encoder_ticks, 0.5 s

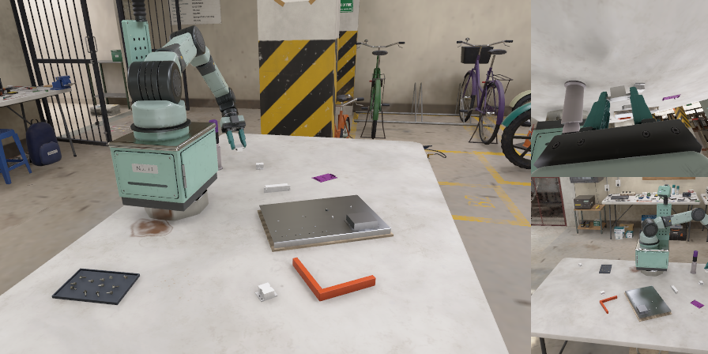R joints -103 71 -17 73 -6 71 149, 58 438 829, 39 -52 -76, 80 60 0, 37. Camera 550 -932 1271, -25 89 -37, 97 26 -2
882,2853,1859,2879,1975,2857,3744,37

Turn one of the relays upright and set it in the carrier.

986,2601,1872,3190,1926,2564,3546,33
